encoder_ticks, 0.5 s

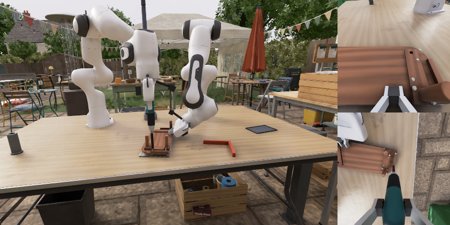R joints 25 21 9 106 -3 53 -51, 593 -16 233, 0 1 -100, 100 -7 0, 31. L joints 11 28 9 142 88 54 13, 395 94 34, -21 -83 -52, -97 24 -1, 0. Camera 1301 -38 380, -96 13 -25, 14 99 -3
2330,2283,2147,3256,2011,2653,1465,31,2177,2362,2155,3660,3048,2662,2195,0

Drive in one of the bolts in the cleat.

2331,2285,2148,3254,2010,2653,1466,22,2179,2372,2156,3657,3051,2656,2191,0
